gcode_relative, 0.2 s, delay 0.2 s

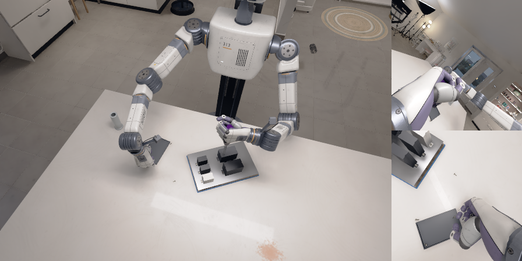R 623 -261 827, -63 -18 -75, 62 46 -63, 4, tips 18 33 106, 18 61 108, 7 44 74, -10 40 66, -21 39 59. L 513 14 1093, -49 -87 2, -86 47 -18, 0, tips 37 -65 102, 20 -36 70, 6 -34 71, -8 -29 69, -21 -28 68. Base. Camera 1045 81 1784, -54 -16 -83, -30 95 2

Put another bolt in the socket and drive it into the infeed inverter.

T1 G91 G1 X0.4 Y0.6 Z-4.2 A4.0 B-5.2 C9.6 S4.6
